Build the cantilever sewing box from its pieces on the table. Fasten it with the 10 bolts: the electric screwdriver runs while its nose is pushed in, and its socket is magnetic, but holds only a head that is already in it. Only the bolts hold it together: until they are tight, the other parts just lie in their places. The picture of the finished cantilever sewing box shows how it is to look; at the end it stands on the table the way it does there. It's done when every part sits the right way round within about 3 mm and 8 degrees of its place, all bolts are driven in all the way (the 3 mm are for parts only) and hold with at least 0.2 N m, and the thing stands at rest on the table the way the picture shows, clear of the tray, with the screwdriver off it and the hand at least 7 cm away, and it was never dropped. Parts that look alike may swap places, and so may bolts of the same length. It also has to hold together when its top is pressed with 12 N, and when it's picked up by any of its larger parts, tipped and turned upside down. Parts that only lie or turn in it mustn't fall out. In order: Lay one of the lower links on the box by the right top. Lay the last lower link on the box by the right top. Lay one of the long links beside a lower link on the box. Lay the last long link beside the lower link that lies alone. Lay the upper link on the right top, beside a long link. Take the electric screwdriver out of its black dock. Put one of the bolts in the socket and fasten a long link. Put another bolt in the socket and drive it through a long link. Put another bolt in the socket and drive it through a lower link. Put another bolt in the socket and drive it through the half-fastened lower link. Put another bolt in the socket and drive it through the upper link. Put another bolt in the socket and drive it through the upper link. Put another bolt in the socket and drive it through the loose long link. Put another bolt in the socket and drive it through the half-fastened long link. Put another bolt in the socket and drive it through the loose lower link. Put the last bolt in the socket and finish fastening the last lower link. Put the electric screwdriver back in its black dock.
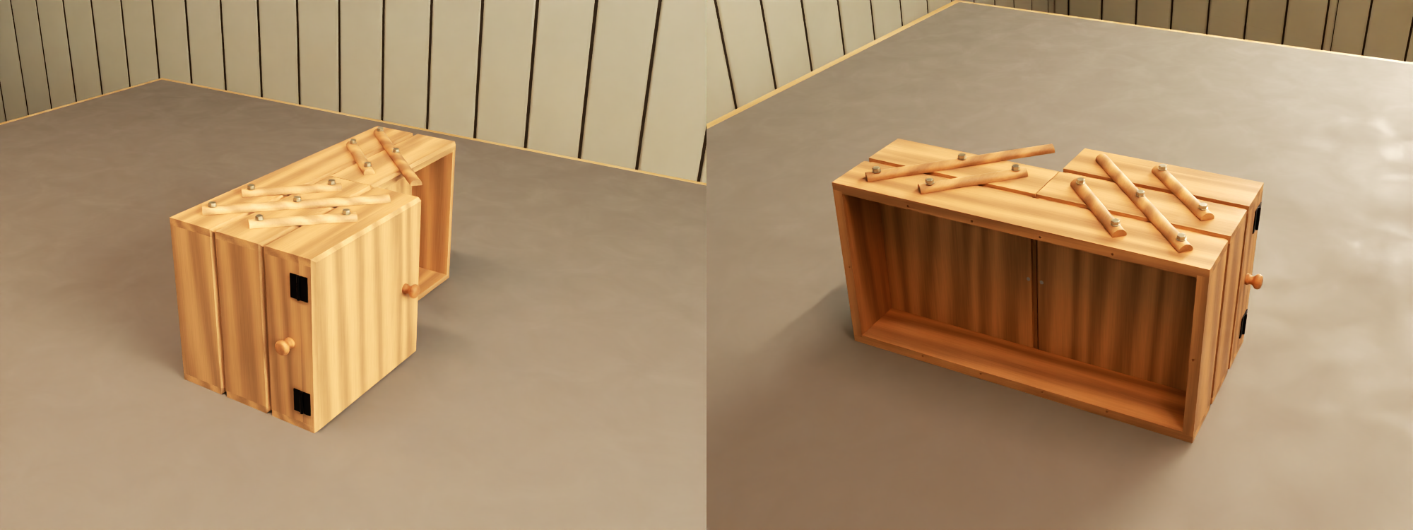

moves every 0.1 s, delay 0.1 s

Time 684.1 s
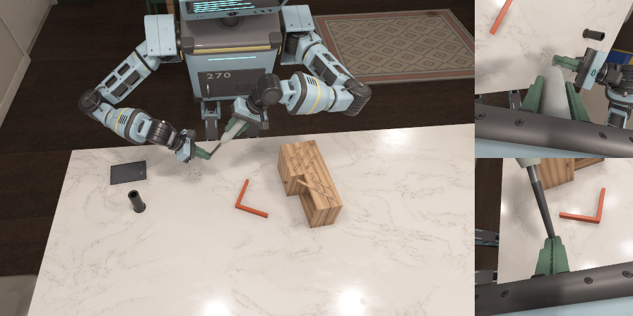C553 R468747440573568505508499400003e363717478 L489714443445584495417445492032e591691461

R500501501 L501498501
R498502501 L501496501
R496505500 L504494500
R493507500502502501500 L507494500499500500500
R488510500505505503500 L514493501499500499500
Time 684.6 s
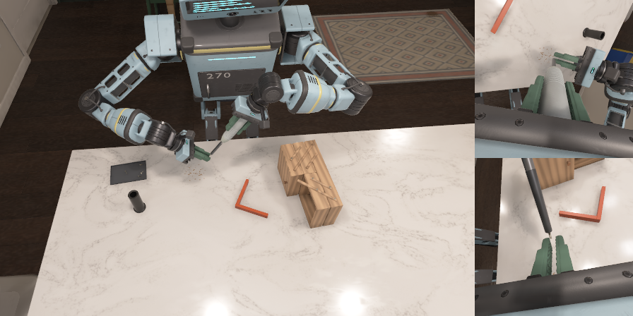C553 R467749441573568505508499400008e362717479 L490712443446584495417445492032e591691462

R481512501509510506500 L523491503500500497500
R474514504513515509500 L533492505501500495500
R467515506517521511500 L541495506501500494500
R462515507520526513500 L546497506501500494500
R460515507521530515500 L548496506500500493500e529491524
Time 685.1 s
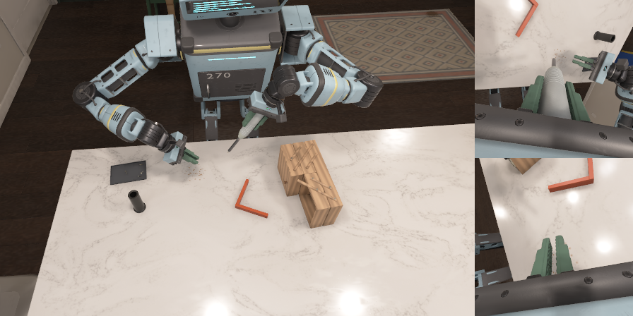C553 R453756442563577503478522405008e357713485 L507709445452588495413452492032e600688467

R459514507521532515500 L549494507500500493500
R456514507519533515500 L550493509501500493500
R456514507517534515500 L551493509501500492500
R457515507516536515500 L552492507501500492500
R458515507514537515500 L552492507501500493500e522492531
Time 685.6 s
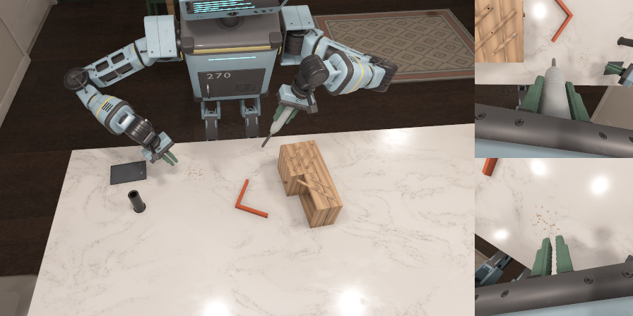C553 R430764446541591501422535449008e349704494 L534706450465593496407465492032e616684482

R458514506512537514500 L550492508501500493500
R458513506510538514505 L546494508501500493500
R458512507508538515500 L539497507501500494500
R460513508506537514497 L532500505501500495500
R463512507504533512500 L523501503500500496500
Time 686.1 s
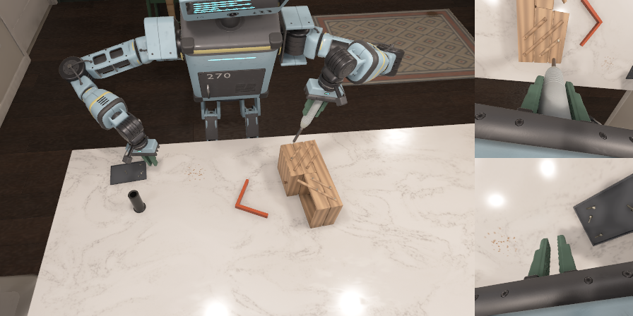C553 R407771450515599499403515519013e345697501 L558704454476597498403476491032e625682498

R469511506502528510500 L514502502
R477510504501521508500 L506503501
R485508502501513506500 L501503499
R492506501501507503500 L500501499
hold
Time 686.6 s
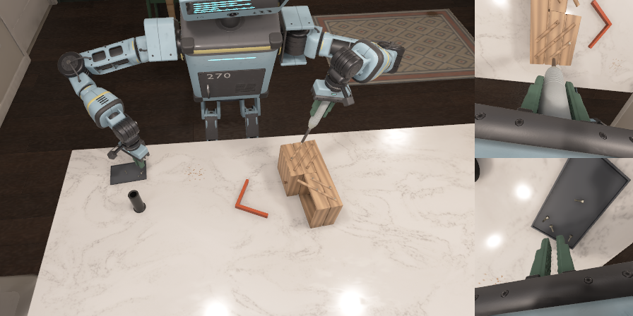C553 R394776452500600500418500557010e344695505 L563705454479598498403478491032e628683502

R500501501
hold
hold
hold
hold
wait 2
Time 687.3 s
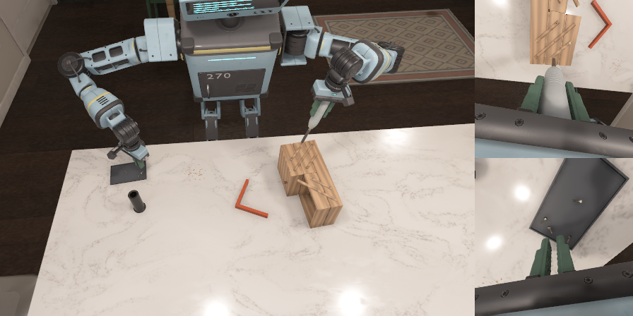C553 R394777452500600500418500558010e344695505 L563705454479598498403478491032e628683502

hold
hold
hold
hold
hold
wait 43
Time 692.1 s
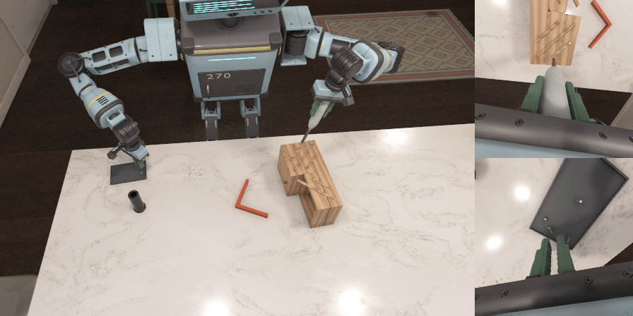C553 R394777452500600500418500558010e344695505 L563705454479598498403478491032e628683502

hold
hold
hold
hold
hold
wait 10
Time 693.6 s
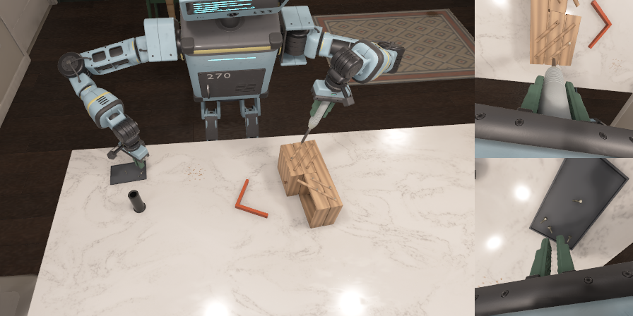C553 R394777452500600500418500558010e344695505 L563705454479598498403478491032e628683502

hold
hold
hold
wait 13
R500501499500498500500 L500500501
R500503498500496500500 L500502501
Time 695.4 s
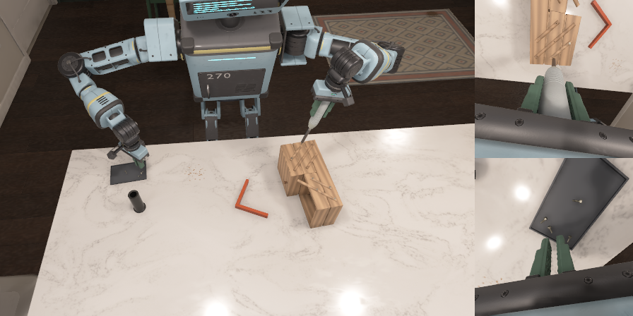C553 R394777452500600500418500557010e344695505 L563705454479598498403478491032e628683502

R499506496500493500500 L499504501
R498509495500490500500 L499506501
R499511494500488500500 L500506501
R500513494500487500500 L500505501e501498504
R499512496499490500500 L500504501
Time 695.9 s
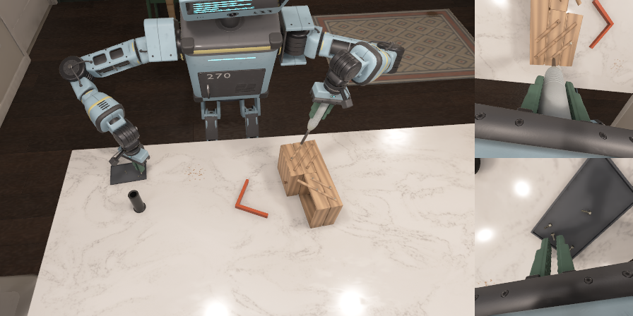C553 R393781450500600500410500543010e345698503 L563708455479598498403478491032e628683503

R499511497499494500500 L499503500
R500510500500497500500 L500504500
R500507500
R500504500 L500502500
R500503499 L500501500500500499500
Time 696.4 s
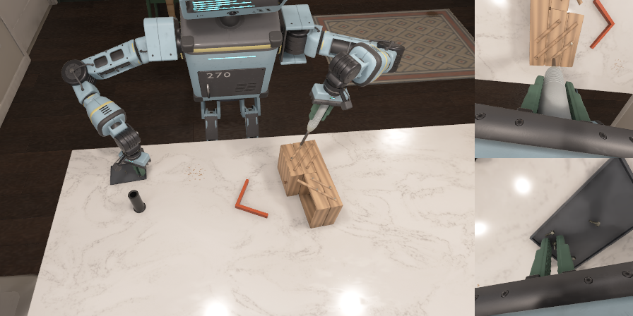C553 R393786449500600499406500535010e346701502 L563710455478598498403478491032e628683504

L497501499500500497500
R500501499500500500497 L493501499501500495500
L491499498501500493500
L491498499500500492500
R499501500 L490499499500500493500
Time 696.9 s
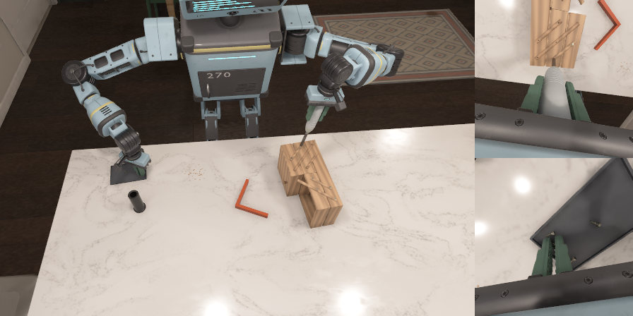C553 R393786449500600500406500535006e346701501 L560710454486599499401486491032e626683499

L489499499501500493500
L490498499501500493500e489493481
L491498499500500494500
L494498500500500496500e494491491
Re500498498 L497499500500500498500
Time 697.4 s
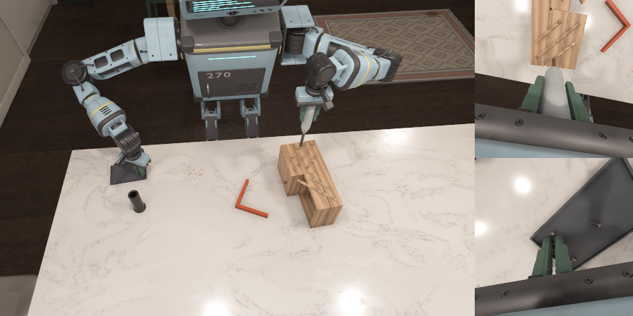C553 R393786449500600499406500535006e346701502 L555710454499600500400499491032e620681489

L499499500
L500500501
hold
L500499500
hold
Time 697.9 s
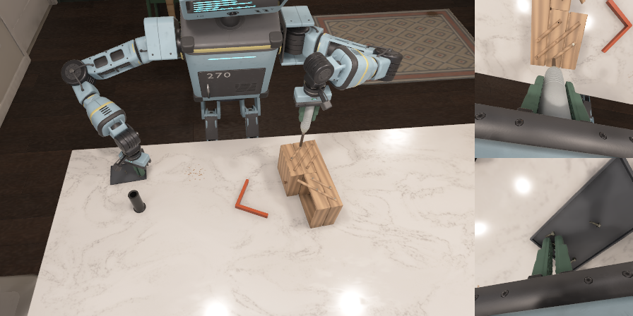C553 R393786448500600499406500535006e346700501 L555710454500600499400500491032e620679488

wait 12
L500501500
L500503500
L500504500
L500504500
L500504500
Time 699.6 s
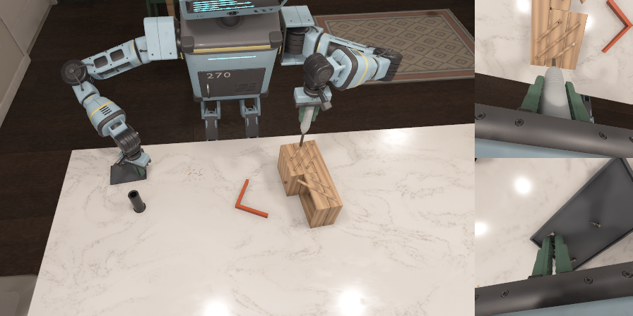C553 R393786448500600499406500535006e346700501 L555711454500600499400500491032e620679488

hold
hold
hold
L500504500
hold
